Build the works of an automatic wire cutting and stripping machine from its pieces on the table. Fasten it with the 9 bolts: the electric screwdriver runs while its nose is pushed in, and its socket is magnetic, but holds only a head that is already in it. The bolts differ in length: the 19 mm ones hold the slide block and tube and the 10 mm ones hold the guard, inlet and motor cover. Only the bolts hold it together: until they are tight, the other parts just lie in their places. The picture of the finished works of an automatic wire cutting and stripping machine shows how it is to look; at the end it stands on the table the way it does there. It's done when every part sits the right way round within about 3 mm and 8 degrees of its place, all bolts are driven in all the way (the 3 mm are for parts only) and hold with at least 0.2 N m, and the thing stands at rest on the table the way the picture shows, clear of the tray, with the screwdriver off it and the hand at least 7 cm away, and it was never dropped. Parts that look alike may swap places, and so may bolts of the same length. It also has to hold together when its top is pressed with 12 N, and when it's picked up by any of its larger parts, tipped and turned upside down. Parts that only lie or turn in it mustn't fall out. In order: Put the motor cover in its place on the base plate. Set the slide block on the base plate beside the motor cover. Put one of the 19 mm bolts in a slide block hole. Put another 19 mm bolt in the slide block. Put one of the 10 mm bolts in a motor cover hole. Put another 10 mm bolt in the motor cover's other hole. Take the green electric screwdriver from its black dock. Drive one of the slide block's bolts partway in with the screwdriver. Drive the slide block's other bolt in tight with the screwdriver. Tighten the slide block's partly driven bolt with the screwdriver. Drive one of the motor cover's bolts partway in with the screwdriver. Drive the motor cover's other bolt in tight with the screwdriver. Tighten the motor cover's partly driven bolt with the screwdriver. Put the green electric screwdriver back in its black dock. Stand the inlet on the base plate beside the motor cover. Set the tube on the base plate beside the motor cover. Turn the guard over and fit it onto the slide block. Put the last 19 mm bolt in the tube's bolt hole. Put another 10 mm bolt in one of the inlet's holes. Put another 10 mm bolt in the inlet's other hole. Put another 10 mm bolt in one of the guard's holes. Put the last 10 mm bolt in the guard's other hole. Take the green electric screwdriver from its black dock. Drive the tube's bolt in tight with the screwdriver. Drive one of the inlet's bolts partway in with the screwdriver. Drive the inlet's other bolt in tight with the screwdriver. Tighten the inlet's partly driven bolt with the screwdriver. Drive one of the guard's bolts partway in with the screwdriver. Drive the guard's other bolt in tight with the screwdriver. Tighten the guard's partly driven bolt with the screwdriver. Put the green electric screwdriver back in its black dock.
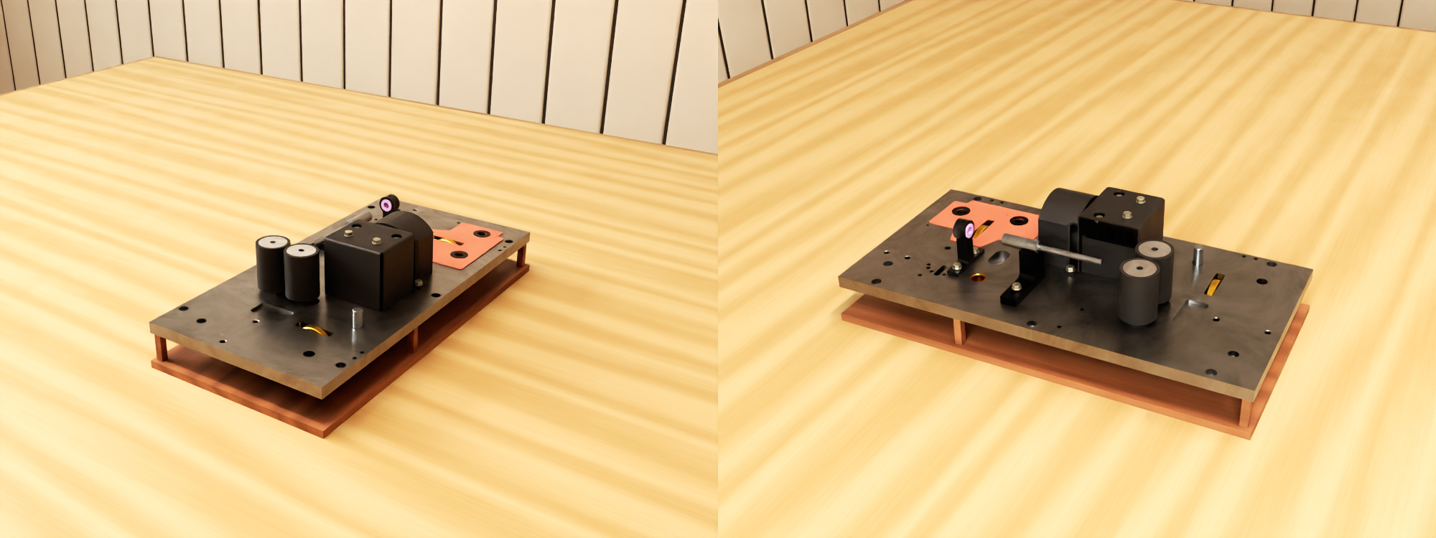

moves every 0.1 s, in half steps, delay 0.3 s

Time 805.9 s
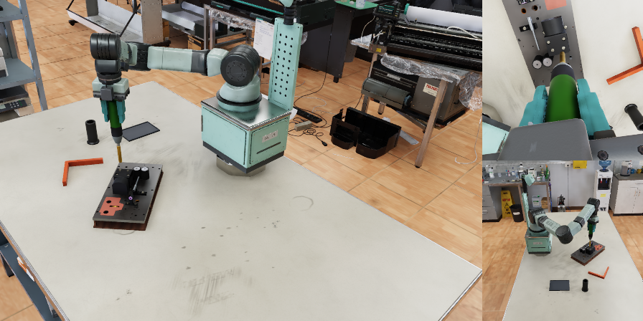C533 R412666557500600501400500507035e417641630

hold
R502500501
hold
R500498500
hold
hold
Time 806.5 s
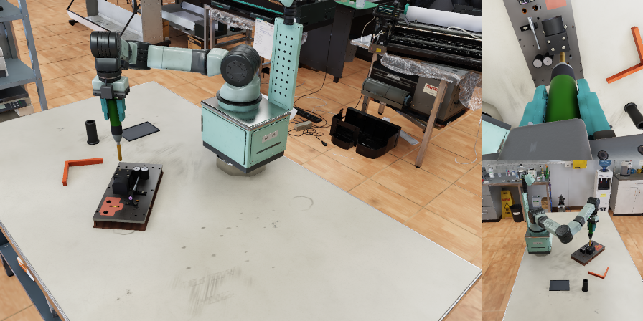C533 R413665557500600501400500507035e417640630

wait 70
R499498502
R501498503499500497500
hold
R500498500500500500500
hold
hold
hold
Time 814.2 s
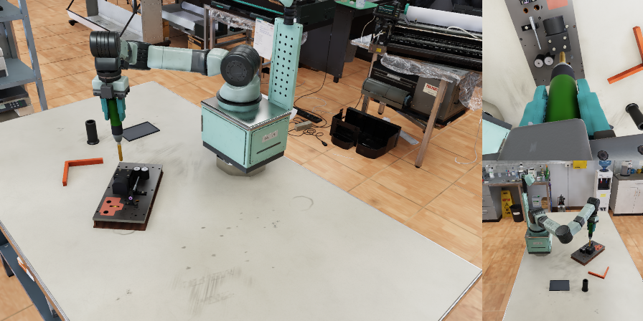C533 R413665557501600501400501507035e417640630

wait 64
R500498500500502500500
R500498500500508500500e501490504
R498498499500518500500e502472513
R498498499500530500500e504452520
R496498499499538502500e508438521
R496498499499544502500e510430522
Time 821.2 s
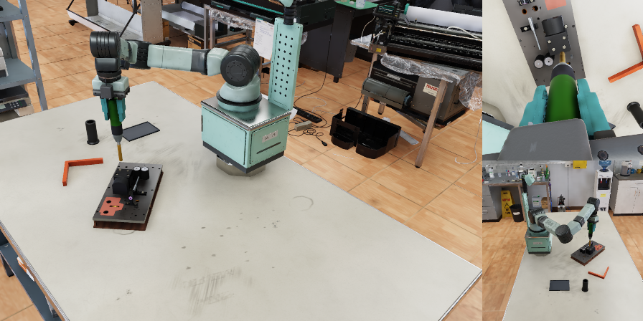C533 R413665557501600501401501511035e417639631

R496496499499546502500e514430517
R496496499500542500500
R496498499500534500500
R498498499500522500500
R498496499499512502500
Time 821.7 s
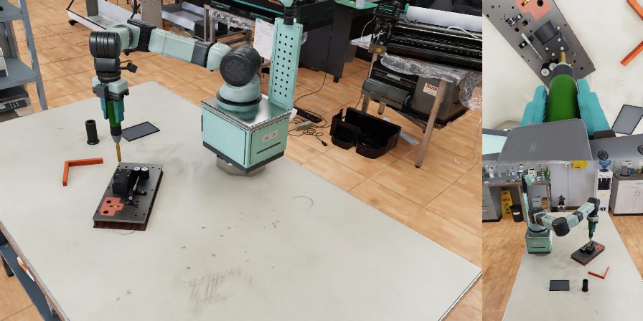C533 R412665557500600501412500547035e419624636

hold
hold
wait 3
Re505482504
Re513452506
R500498500e521430507
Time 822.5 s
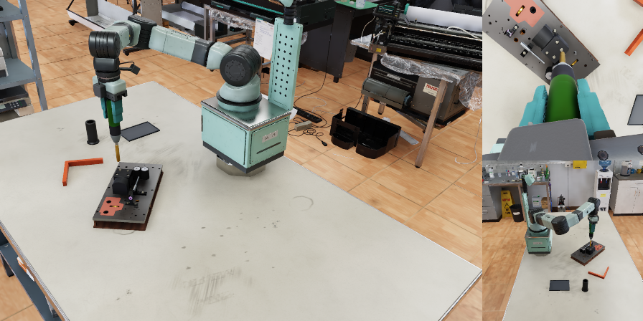C533 R411665556500600500420499559035e420621636

Re526422504
Re528422498
Re531426495
Re533426489
Re534428486
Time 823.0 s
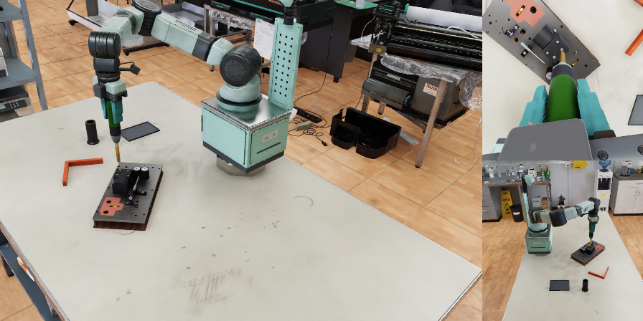C533 R411665556500600500420499559035e424609637

Re535436482
Re523458486
hold
hold
hold
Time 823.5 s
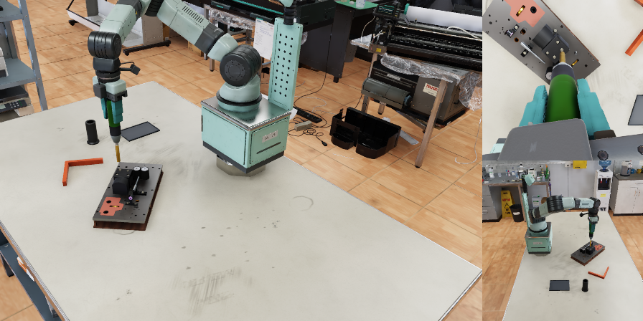C533 R411665556499600500420499559035e432590634

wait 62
R500500500
R502504501
R502508501
R500510500
R500510500
R500510500
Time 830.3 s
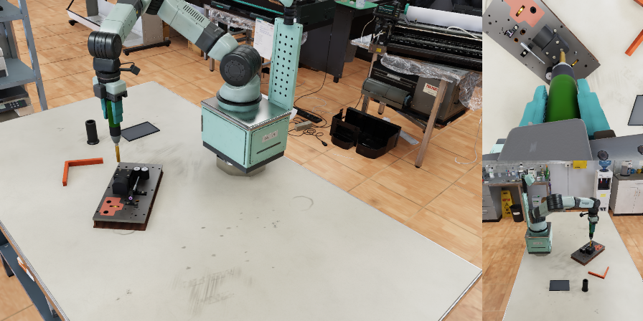C533 R411665556500600500420499559035e433588633

R500510500
R503510499
R503510499
R500510500
R500508500
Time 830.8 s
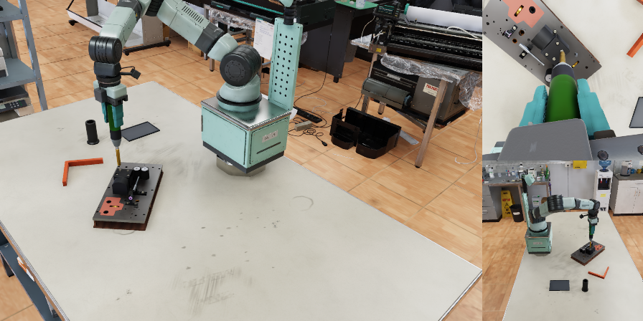C533 R411669556500600500420499559035e432590633

R500506500
R500506500
R500506500
R500504500
R500502500
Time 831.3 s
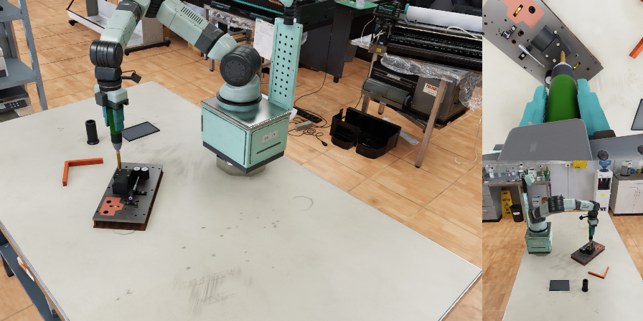C533 R412672556500600500420499559035e431591632

R500504500
R500506500
R500506500
R500506500
R499508502
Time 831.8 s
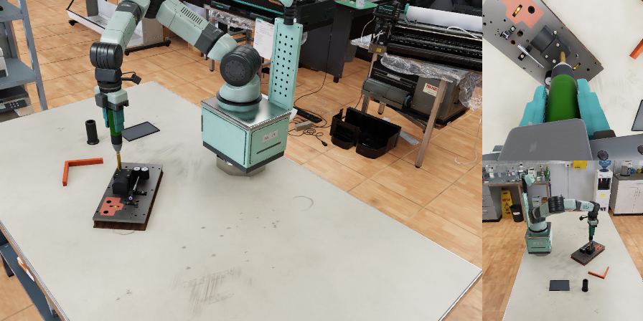C533 R412673556500600500420499559035e431591632

hold
hold
R500504500
hold
hold
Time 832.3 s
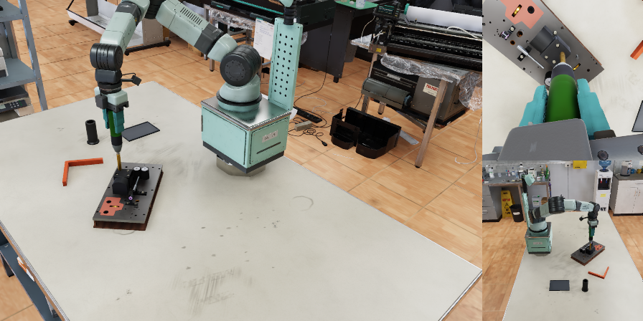C533 R412674556500600500420500559035e431592632

R500506500
hold
hold
hold
hold
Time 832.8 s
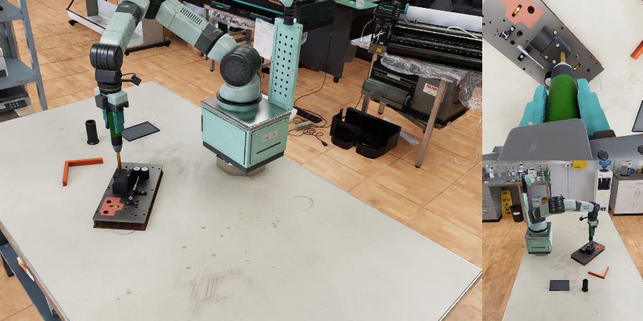C533 R412674556500600500420500559035e431592632

hold
R500506500
hold
hold
hold
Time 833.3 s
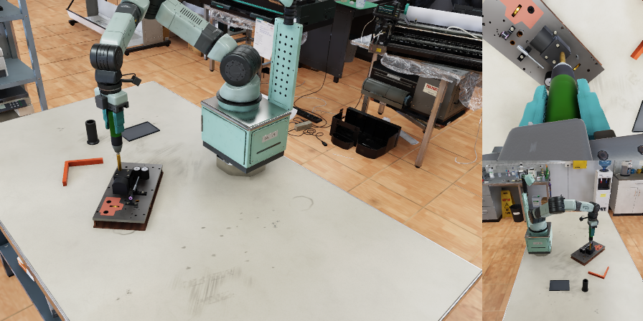C533 R412674556500600500420499559035e431592632

hold
R500506500
hold
hold
hold
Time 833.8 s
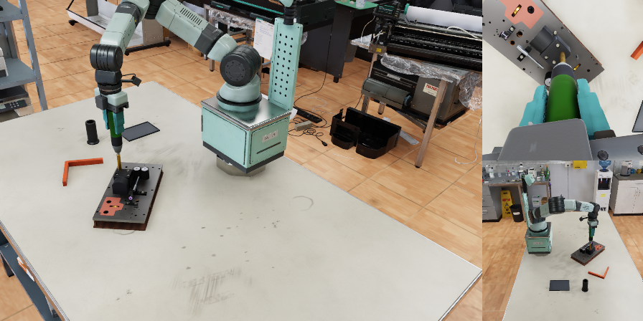C533 R412674556500600500420499559035e430592632

hold
R501506503
hold
hold
hold
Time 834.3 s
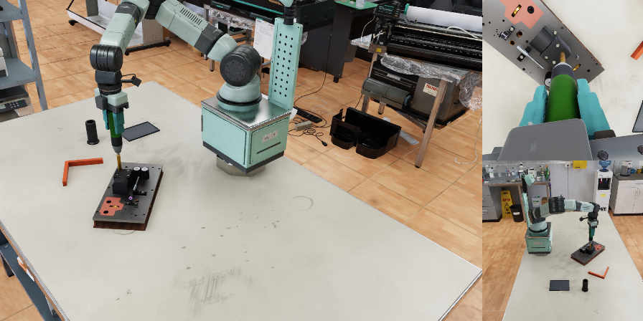C533 R412674556500600500420499559035e430592632

R500506500
hold
hold
hold
hold
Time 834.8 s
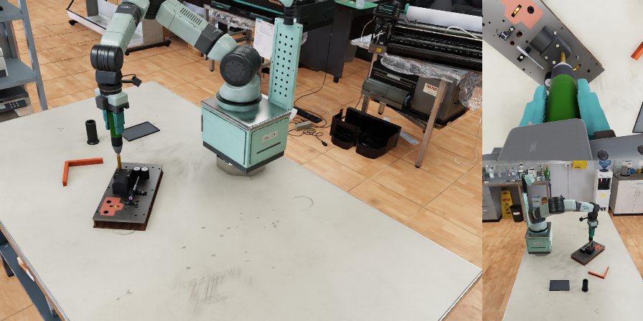C533 R412675556500600500420500559035e430592632

hold
hold
hold
R500506500500502500500
hold
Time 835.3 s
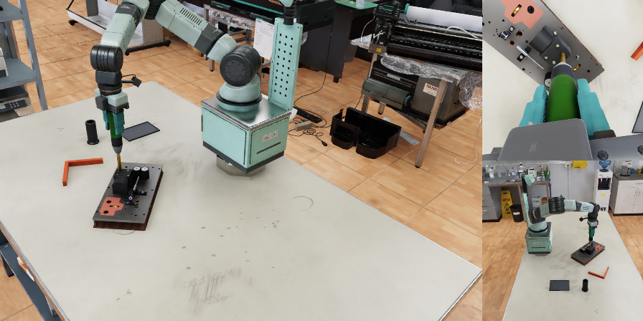C533 R412675556500600500419499559035e430592632

hold
hold
R502506501
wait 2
R500498500
hold
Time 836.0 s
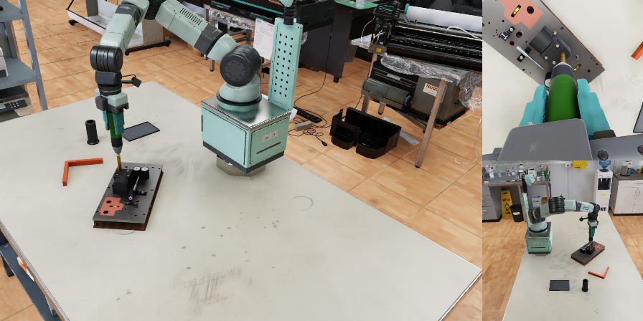C533 R412675556500600500420499560035e430592632

hold
hold
hold
hold
hold
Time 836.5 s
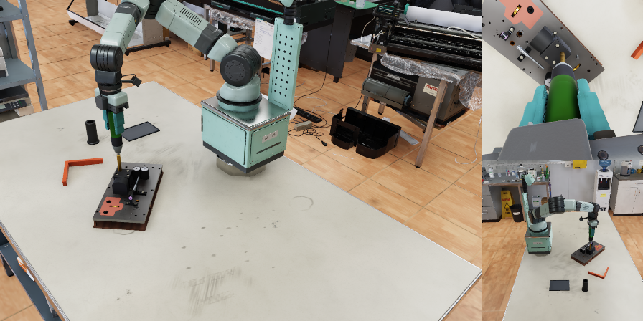C533 R412674556500600500420499560035e430592632

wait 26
R500498500
R502494501
R506486500
R515476500
R523478501
R527486500
R523494499
R515502498
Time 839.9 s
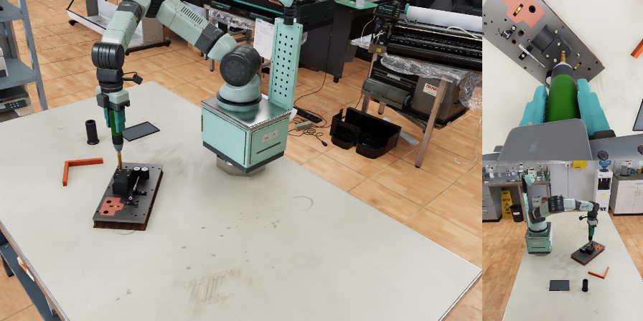C533 R413672556499600500420499560035e432590632

R506502500
R502500501
hold
hold
hold
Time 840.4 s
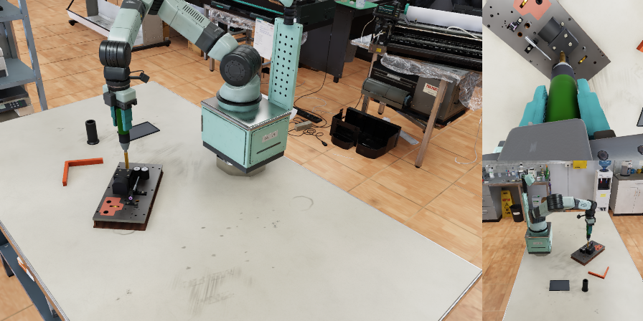C533 R418671556500600500420500560035e433588633

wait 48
R500502500
R501506498
R501506498
R500504500
R500502500
R500502500
R500502500
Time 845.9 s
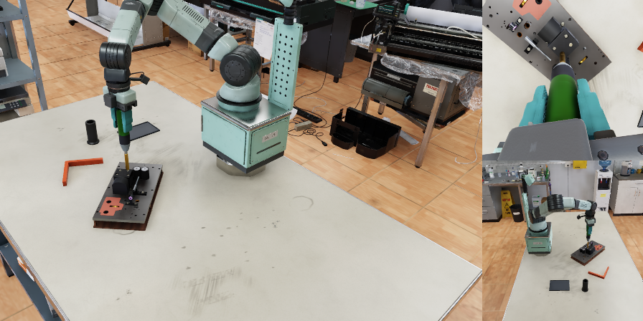C533 R418672556500600500420499560035e433589632

R500502500
R500498500
hold
hold
hold
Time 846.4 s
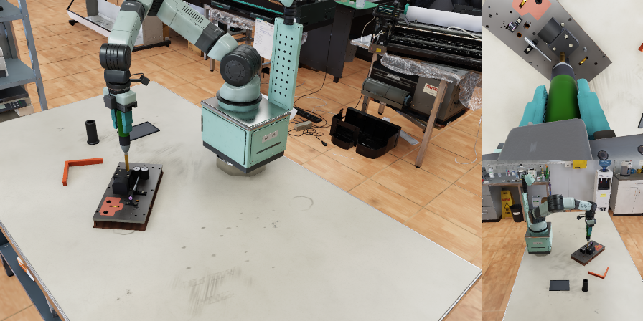C533 R418673556500600500420500560035e432589632

hold
hold
hold
hold
hold
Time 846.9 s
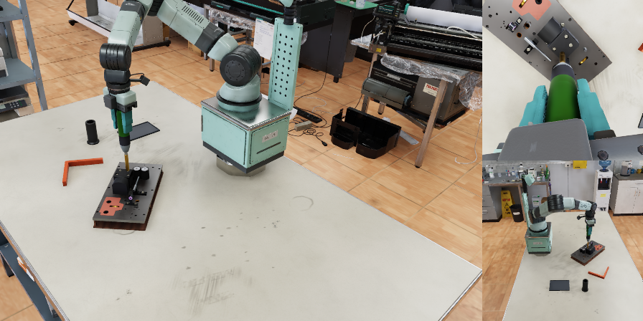C533 R418673556500600500420500560035e432589632

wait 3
R500500500
hold
R500502500
hold
R500504500
R500506500
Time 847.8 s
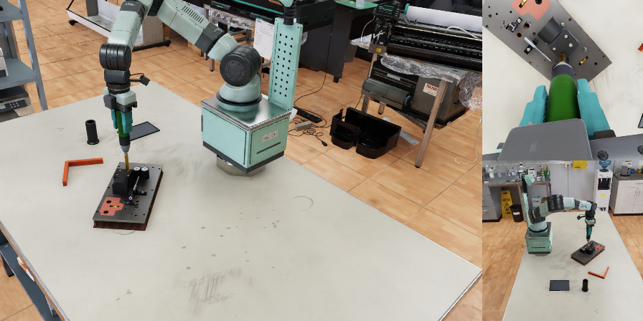C533 R418673556500600500420500560035e432589632

hold
R500506500
hold
R500506500
hold
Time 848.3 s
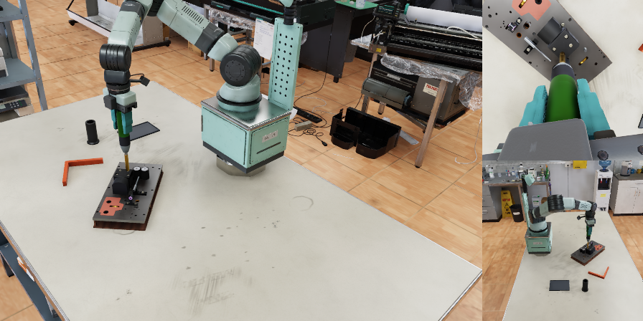C533 R418674556500600500420499560035e432589632

hold
R500504500
R500506500
hold
hold
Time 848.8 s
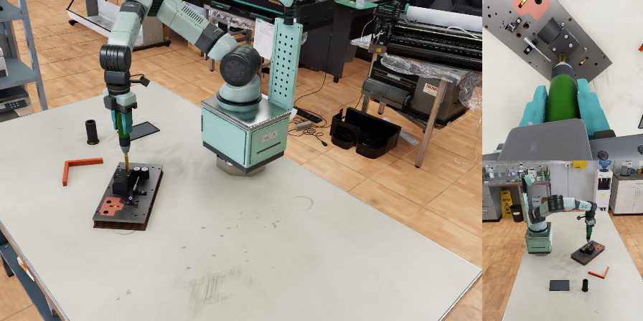C533 R418674556500600500420499560035e432590632

hold
hold
R500506500
hold
hold
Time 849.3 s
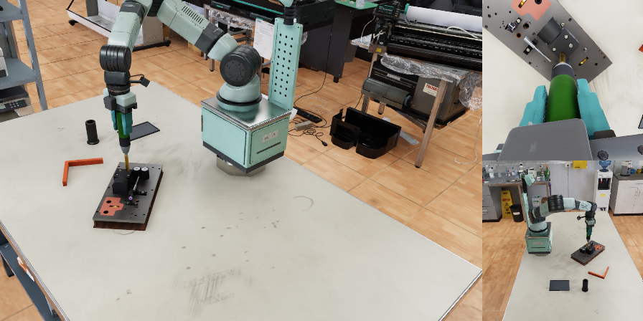C533 R418674556500600501420499560035e432590632

hold
hold
hold
R500506500
hold
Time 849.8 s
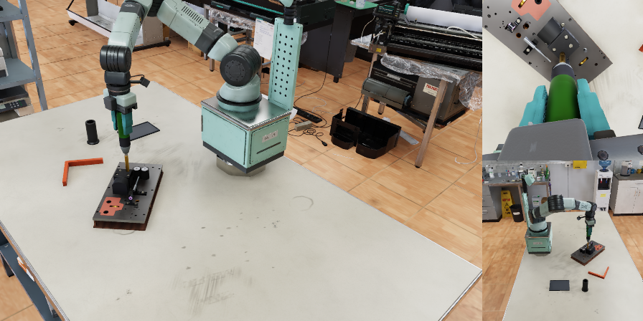C533 R418674556500600500420499560035e432590632

hold
hold
R500506500
hold
hold
